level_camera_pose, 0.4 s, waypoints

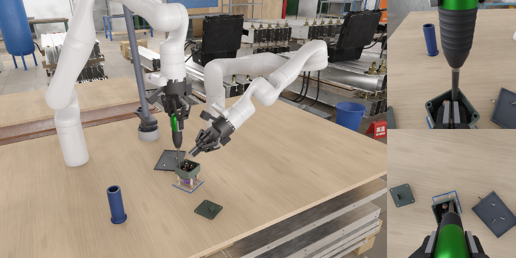R -66 363 825, 0 100 0, -61 0 80, 32. L -9 480 843, -77 54 -33, -38 1 92, 2. Camera 605, -1 43 90, 100 3 0
R483591456500600500439500580032 L498620461423554467462501592002

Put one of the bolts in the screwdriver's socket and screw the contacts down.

R483592457501600500439501580000 L495624459423555468462501592007
